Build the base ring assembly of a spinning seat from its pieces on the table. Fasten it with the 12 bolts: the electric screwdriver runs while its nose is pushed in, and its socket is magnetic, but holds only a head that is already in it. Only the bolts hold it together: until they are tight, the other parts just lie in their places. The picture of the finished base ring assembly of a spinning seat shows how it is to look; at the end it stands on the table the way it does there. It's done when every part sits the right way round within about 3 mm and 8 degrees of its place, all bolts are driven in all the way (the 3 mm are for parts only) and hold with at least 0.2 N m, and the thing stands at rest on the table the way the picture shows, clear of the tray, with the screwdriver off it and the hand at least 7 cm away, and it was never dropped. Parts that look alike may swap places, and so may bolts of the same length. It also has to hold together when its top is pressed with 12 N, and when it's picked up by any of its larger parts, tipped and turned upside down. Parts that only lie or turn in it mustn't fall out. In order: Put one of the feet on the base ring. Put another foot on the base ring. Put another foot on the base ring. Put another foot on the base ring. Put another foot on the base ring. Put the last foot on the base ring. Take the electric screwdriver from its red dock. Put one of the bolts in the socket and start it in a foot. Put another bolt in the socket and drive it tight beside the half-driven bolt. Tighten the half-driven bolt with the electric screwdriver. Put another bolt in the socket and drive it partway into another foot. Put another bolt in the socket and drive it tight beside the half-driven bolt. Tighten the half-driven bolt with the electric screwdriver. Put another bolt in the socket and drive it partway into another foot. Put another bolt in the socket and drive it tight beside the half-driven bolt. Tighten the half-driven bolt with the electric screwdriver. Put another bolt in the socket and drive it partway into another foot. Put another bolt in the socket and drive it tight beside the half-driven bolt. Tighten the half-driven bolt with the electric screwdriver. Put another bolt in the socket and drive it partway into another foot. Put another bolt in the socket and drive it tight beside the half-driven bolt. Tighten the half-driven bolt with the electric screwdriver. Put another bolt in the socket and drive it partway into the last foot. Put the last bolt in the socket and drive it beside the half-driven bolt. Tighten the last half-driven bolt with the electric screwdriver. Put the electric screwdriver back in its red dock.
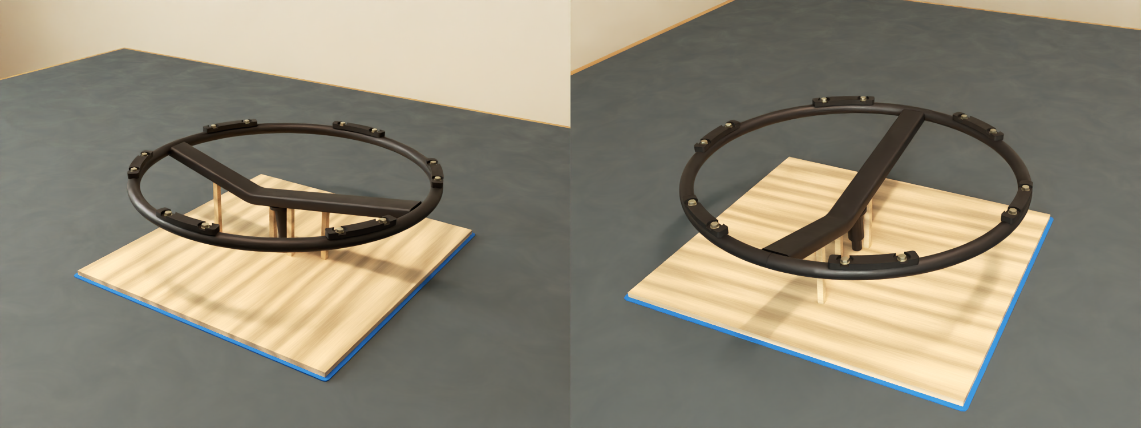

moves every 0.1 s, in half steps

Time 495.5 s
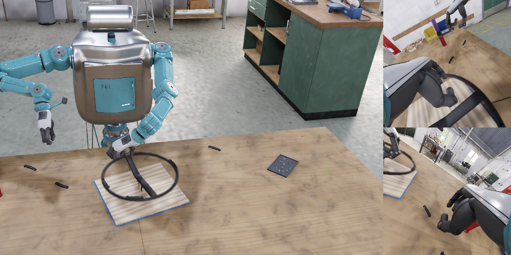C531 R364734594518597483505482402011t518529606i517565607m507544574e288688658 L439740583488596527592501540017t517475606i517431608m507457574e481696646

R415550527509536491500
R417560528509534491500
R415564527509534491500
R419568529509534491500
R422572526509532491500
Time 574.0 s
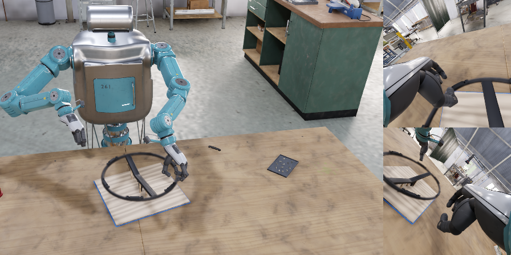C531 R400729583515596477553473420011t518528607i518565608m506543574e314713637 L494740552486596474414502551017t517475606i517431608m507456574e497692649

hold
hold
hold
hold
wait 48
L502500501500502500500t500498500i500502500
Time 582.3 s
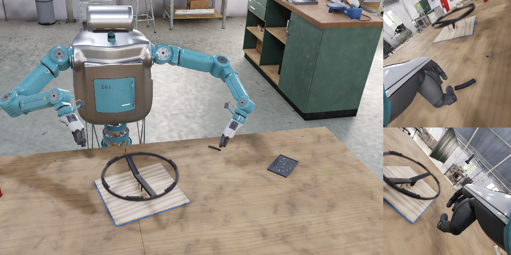C531 R400729583515596478553473420011t518528607i518565608m506543574e314713637 L551763648475596512538499592012t517472606i517434608m506456574e546693723

L509510509497506496500
L504504502
L500500500500500500500
hold
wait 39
L497502501
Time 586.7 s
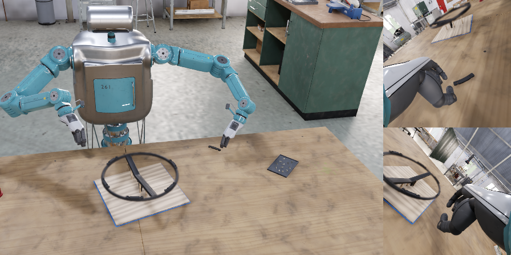C531 R399729583515596477553473420011t518528607i518565608m506543574e314713637 L552765649477597511540499592012t517472606i517434608m506456574e546693724

L489504503
L480508507
L467512511
L456514515
L455518516500502500500
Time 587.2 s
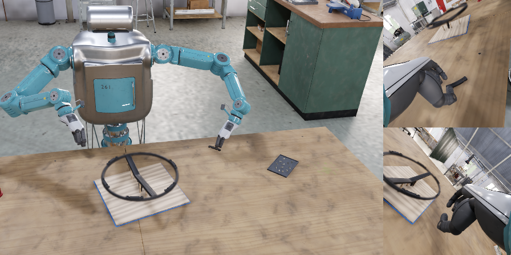C531 R400729583515596477553473420011t518528607i518565608m506543574e314713637 L545767651477597511540499592012t517472606i517434608m506456574e547690727

L462520516
L476522510
L491522504
L497518501
L500510500
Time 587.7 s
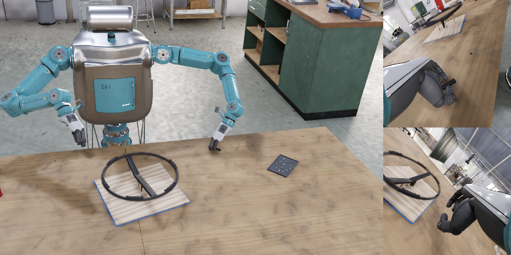C531 R400729583515596478553473420011t518528607i518565608m506543574e314713637 L539772653477597511541499591012t517472606i517434608m506456574e546691728

L500504500
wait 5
L500502500
hold
L500504500
L500506500
hold
Li500501500
Lt500497500i500502500
L500504500i500502499m500500499
Lt500495499i501504499m500500497
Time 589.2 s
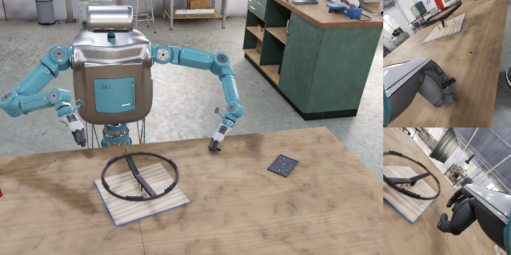C531 R399729583515596477553473420011t518528607i518565608m506543574e314713637 L539773653477597511541499591010t518471606i518436607m506456574e546691727

Lt500494498i501505498
L500502500m500500497
Lt500496499i500503499m500500497
Lt500497500i500502500m500500497
Li500502500m500500497
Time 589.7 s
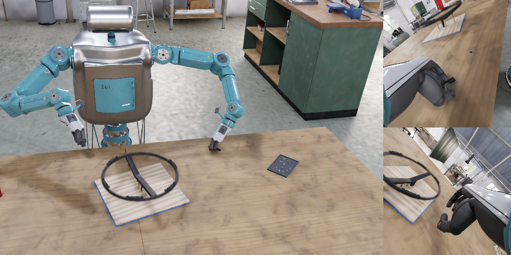C531 R399729583515596477553473420011t518528607i518565608m506543574e314713637 L539773653477597511541499591001t518464605i518441606m507456569e546691727

Lt500498500i500503500m500500497
Lt500497499m500500497
L500502500i500503499m500500497
L500504500t500496499i500504499m500500497
L500506500i501504499m500499498
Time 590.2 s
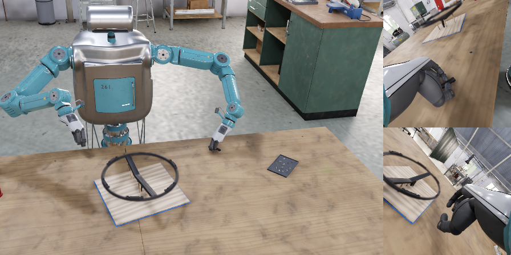C531 R399728583515596477553473420011t518528607i518565608m506543574e314713637 L539773653477597511541499591000t518464605i518441606m507456564e546691727

hold
Lm500499499
hold
L500504500
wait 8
Le491532516
hold
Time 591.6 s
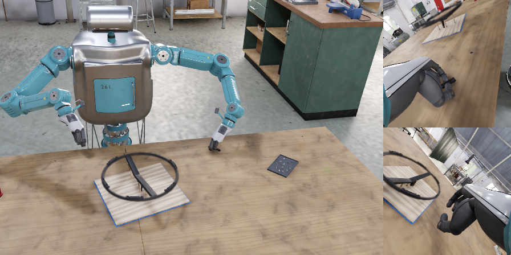C531 R399729583515596477553473420011t518528607i518565608m506543574e314713637 L539773653477597511541500591000t518464605i519442607m507455563e546693728

hold
L501504503500500500500
hold
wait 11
R503500499501500498500 L501500503t501496498
R504500500505502496500i499501500 L501494503
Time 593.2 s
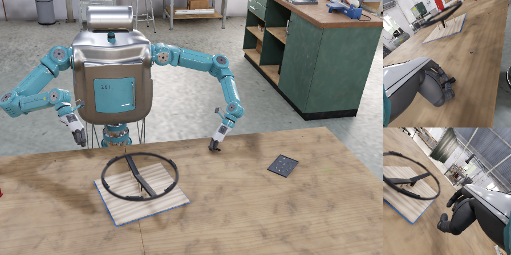C531 R400729583516596478553473419011t518528607i518565608m506543574e314713637 L539773653477597511541500591000t518463605i519441607m507455563e545695729

R508500502510504490500t499499500 L496482500i500505498
R510500503514506483500 L489470499501498503500
R514502503518506476500 L476464494504494509500
R519504506521508473500 L460464490506490515500t500495498
R519506506524508472500 L443468483510486519500
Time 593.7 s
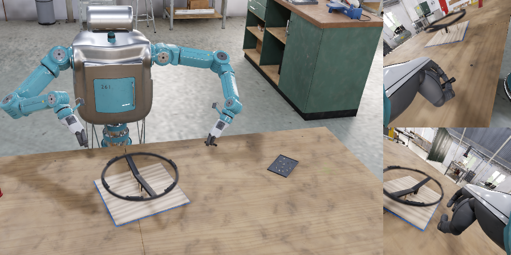C531 R404729585533594492543478413012t517527607i517566608m506543574e315715638 L533765651469594512536500593000t518464606i518442607m507455563e546690730

R519506508524508472500 L427472479512482525500
R518506505524508472500 L419474474513480527500
R519506506524508472500 L418474471513478530500
R522506505522508471500 L418476471513478530500
R521506507522510471500 L418476471513478530500
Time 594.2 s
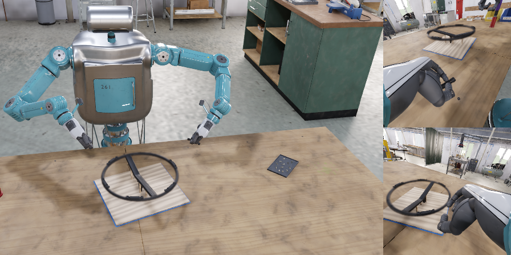C531 R410730587556582509532488406012t517527607i517566608m506543574e317720641 L510757644444581515518495598000t518464606i518442607m507455563e546694728

R519506508524510472500 L419474470513478530500
R519506508524508472500 L421474466512478529500
R519506506524508472500 L424474464512478529500
R519506506522508471500 L425472462513478530500
R521506507522508471500 L425472462513478530500
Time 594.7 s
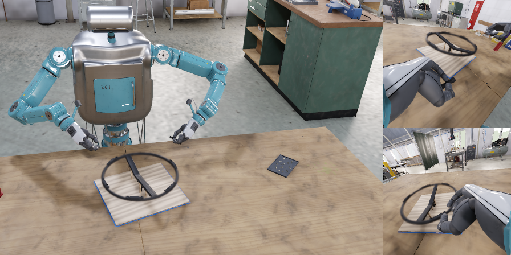C531 R416731590576562520523503403012t517527607i517566608m506543574e319727645 L489749634422562510501486599000t518464606i518442607m507455563e544703723

R520508509524510472500 L427472463513478530500e491526470
R522508510524510472500 L432472461514478528500
R522508510524508472500 L436472459514478528500
R520508509522508471500 L436472459513478530500
R520508509521508473500 L436472459512478529500i501505497
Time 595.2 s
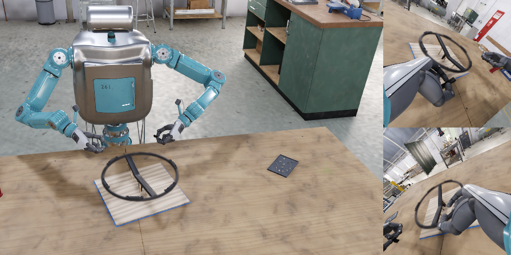C531 R422732592591535524518519404012t517527607i517566608m506543574e323734650 L470741623407538499487472595000t518464606i518442607m507455563e541710715

R522508510524508472500 L440470456512478529500
R520506509524510472500 L444470456513478530500
R520508509524510472500 L447472455514478528500
R522508510522508471500 L448472454514478528500
R525508509522508471500 L448474454513478530500
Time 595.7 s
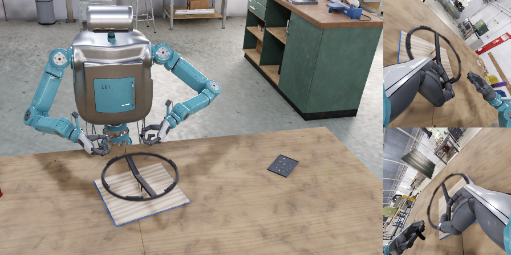C531 R428732595598505521518536408012t517527607i517566608m506543574e329741658 L455732610402513483479457588000t518464606i518442607m507455563e534719704

R523510508524508472500e524522527 L450474455513476530500
R522510510524510472500 L451476455514476528500
R523508512524510472500 L456480456514478528500
R523506512522508476500 L461484458513480527500
R520506509519506478500 L468486462512482525500
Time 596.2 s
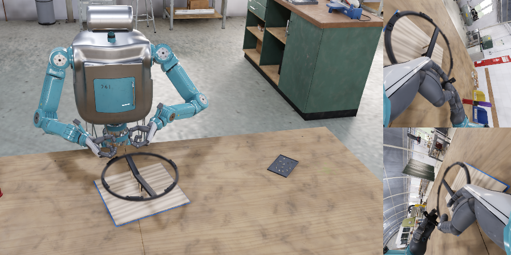C531 R434733597597478512522550416012t517527607i517566608m506543574e336747666 L444725597407491465477441577000t518464606i518442607m507455563e519733695

R515504506514506483500 L477490472508486518500
R511504506508504489500 L485492481506490510500
R507500504506502494500 L491496491504494505500
hold
R500500500
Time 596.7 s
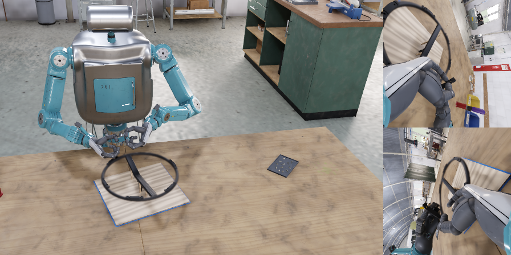C531 R436733598595470508524554419012t517527607i517566608m506543574e340749669 L441724594410486459476436573000t518464606i518442607m507455563e511738692

hold
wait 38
Lt500495498
hold
hold
R501498498
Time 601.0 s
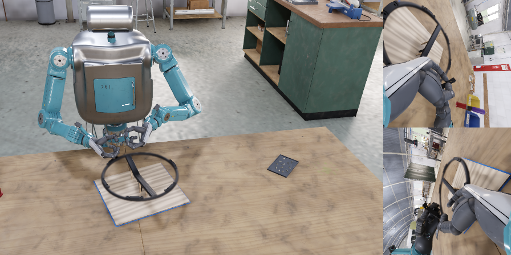C531 R436733598595470508524554419012t517527607i517566608m506543574e339749669 L441724594410486459476436573000t518464606i518442607m507455563e511738693

R506494497499500502500
R514486496498498504500
R520478497500498504500
R522476496500498504500
R523482499
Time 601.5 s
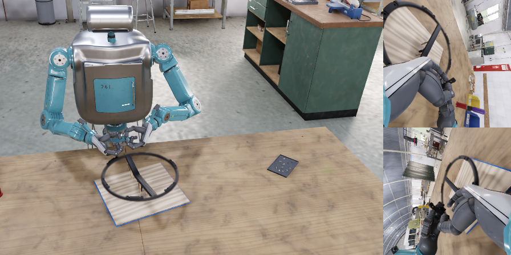C531 R441729597596473509523554419012t517527607i517566608m506543574e343749666 L441724594410486459476436573000t518464606i518442607m507455563e511738693

R522490501
R516494500
R511496501
R504500500
hold
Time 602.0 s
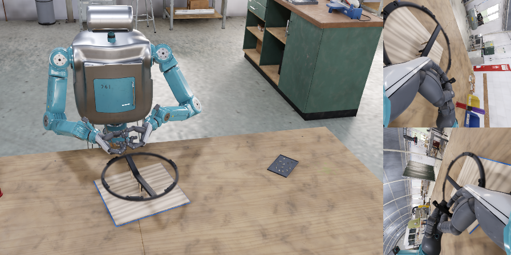C531 R444728597596473509523554419012t517527607i517566608m506543574e347749666 L441724594410486459476436573000t518464606i518442607m507455563e511738693

hold
Rt501504500i501496500
Rt500502499i500498499
Rt501504498i501496498m500500498
Rt501505498i501495498m500500497
Ri501495498m500500497
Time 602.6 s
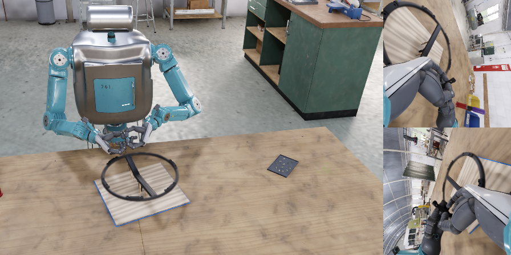C531 R444728597596473509523554419006t518532605i518562607m506543572e347749666 L441724594410486459476436573000t518464606i518442607m507455563e511738693

Rt500504499m500500497
Rt500504499i500497499m500500497
Rt499498501i499503502m500500499
Rt500496502i500500503m500500505
Rt500500501i500501501m500500505
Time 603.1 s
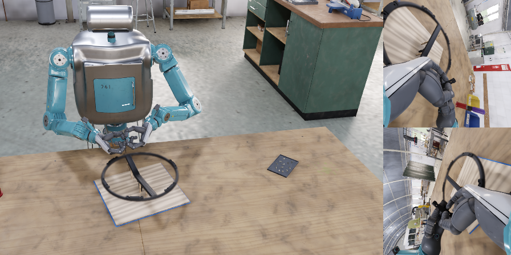C531 R444728597596473509523554419004t518533606i518560607m506543570e347749666 L441724594410486459476436573000t517463606i518442607m507455563e511738693

Rt500504499i500497499m500500501
Rt501507497i501495497m500500497
Rt500503498i500498499
R500500500t500502499i500499500m500500497
Rt500503499i500498500m500500497
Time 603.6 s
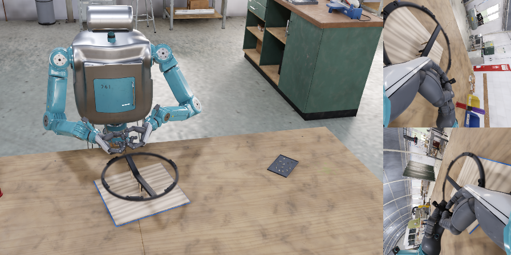C531 R444728597596473509523554419000t518535605i519557606m507543570e347749666 L441724594410486459476436573000t517463606i518442607m507455563e511738693

Rt500504499i500497499m500500497
Rt501505498i501496498m500500497
Rt501506498m500500497
hold
Rm500501498
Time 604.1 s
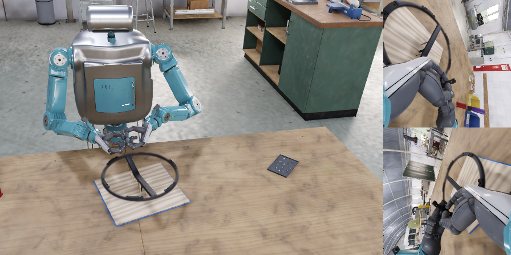C531 R444728597596473509523554419000t518535606i519557607m507543565e347749666 L441724594410486459476436573000t517463606i518442607m507455563e511738693

hold
Rm500501499
Rm500501499
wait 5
Lt502495498
hold
hold
hold
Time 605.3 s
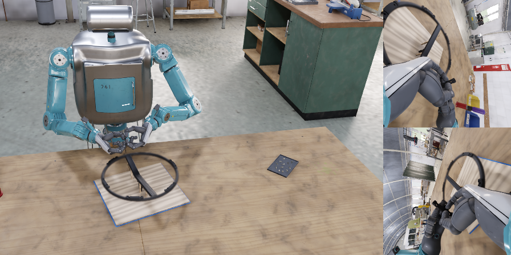C531 R444728597596473509523554419001t518535606i519557607m507545563e347749666 L441724594410486459476436573000t517463606i518441607m507455563e511738693

hold
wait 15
Lt501497498i501504498
Lt500499499i500501499
Lt500501500i500499500
Lt500502500
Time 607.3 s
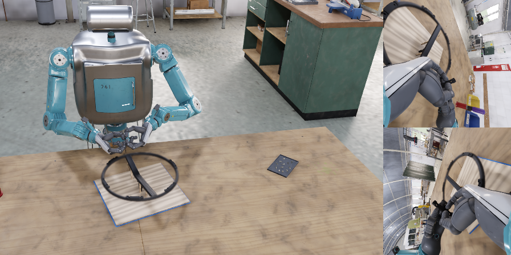C531 R444728597596473509523554419001t518536606i519557607m507545563e347749666 L441724594410486459476436573001t517463606i518441607m507455563e511738693

Lt500503501i500498500
Lt500503500i500497500
Lt500506501i499495500m500501502
Lm500501506
Li499497500m500502507
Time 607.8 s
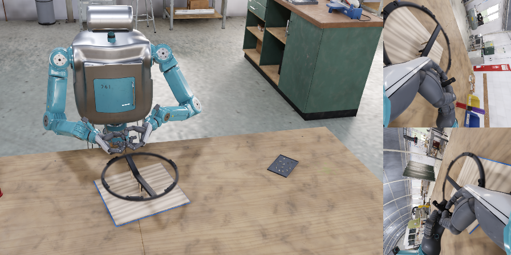C531 R444728597596473509523554419000t518536606i519557607m507545563e347749666 L441724594410486459476436573009t517470607i518436607m507456567e511738693

Lt500502500m500501507
L502500501m500500506
L506500501
R497500501 L513502505
R493502501 L524504511498500499500
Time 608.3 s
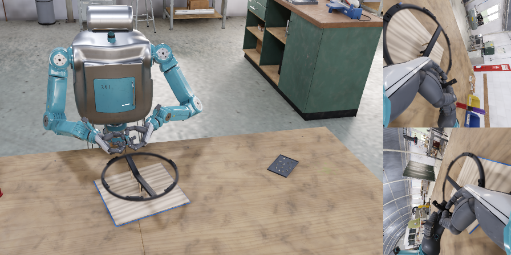C531 R444728597596473509523554419000t518536606i519557607m507545563e347749666 L443724594410486459476436573011t517471607i517434607m507457574e512738693

R488504501499500502500 L534504514498502499500
R493502501498498508500 L538498514497504494500
R499502502494496515500 L539492512496504486500e547464510
R505502503490496522500 L535486507494508478500
R509502505487496529500 L528480504493510471500
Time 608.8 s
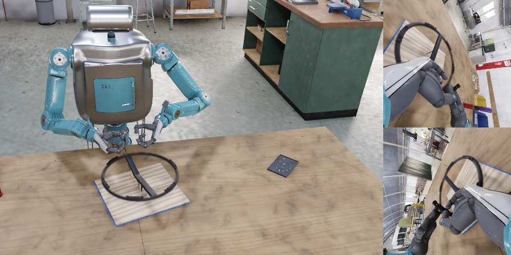C531 R443729598598486513518552417000t518536606i519557607m507545563e345748664 L452723598407496463472442577011t517471607i517434607m507457574e522730697

R510502503485494533500t500505497 L524474502490512467500
R512502502485494535500i501495498 L521472502490514465500
R516502504485494535500 L522472501490514465500
R517500507484494534500 L522472501491512466500
R517502507486494534500 L521474502491512466500
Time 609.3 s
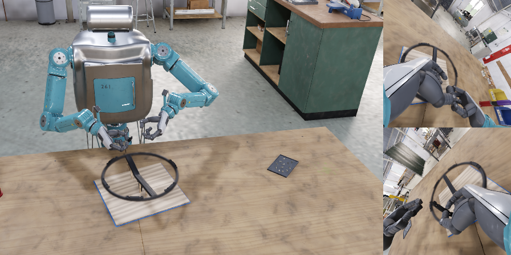C531 R447731599597519518508543410000t518536606i519557607m507545563e347745656 L458717599407524473465459585011t517471607i517434607m507457574e531719693

R516502504486494534500 L521472502490514465500
R518502505485494535500 L521472502490514465500
R519502506484494534500 L519474503490514465500
R519502506484494534500 L517474502489512467500
R518502505485494535500 L517472502490512467500
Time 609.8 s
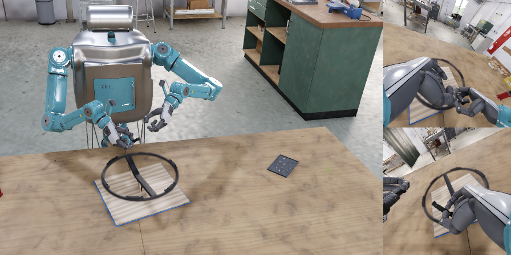C531 R451733601584551517500531405000t518536606i519557607m507545563e353739646 L464711600416550480466479592011t517471607i517434607m507457574e535709689

R519502508485494535500e522464455 L517472502491514466500
R519502508485494535500e517454448 L517474502490514465500
R518504505485496535500 L517474502490512465500
R519504506485494535500 L517472502490512465500
R520504509485494533500e539464471 L519472503490512465500
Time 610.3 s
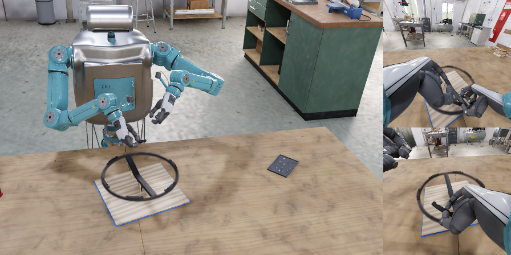C531 R456735602563577512498517402000t518536606i519557607m507545563e361730635 L469704601434573483473498596011t517471607i517434607m507457574e536700685

R519504508485494533500 L519472503491512466500
R519504506485494535500 L516472504491514466500
R521504507485494535500 L516472504490514465500
R519508508486494531500i500495497 L518472505490512465500
R514514508488496526500 L518474505489512467500
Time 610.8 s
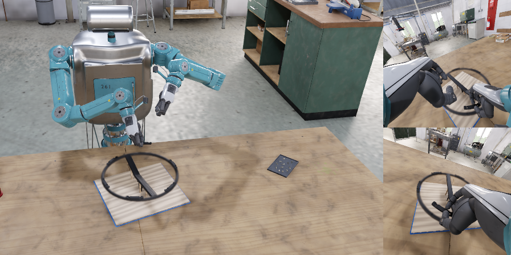C531 R459738604537593502500503400000t518536606i519557607m507545563e372721631 L475698602459589482487513598011t517471607i517434607m507457574e537692682

R511520506491496520500 L516474504489514467500
R507522504495498513500 L517476502491514466500
R504518502 L516476504491512466500
R502514501499500502500 L516476504491512466500
R500508500 L514478503489512469500
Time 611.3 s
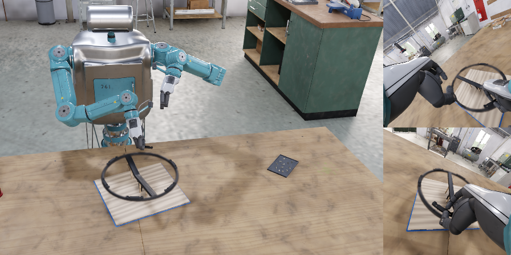C531 R460742604529596499501499400001t518536606i519557607m507545563e376720631 L480691603486596478504523597011t517471607i517434607m507457574e537686680

L512482504492510473500
L508488502494506481500
L506492501497504489500
hold
hold
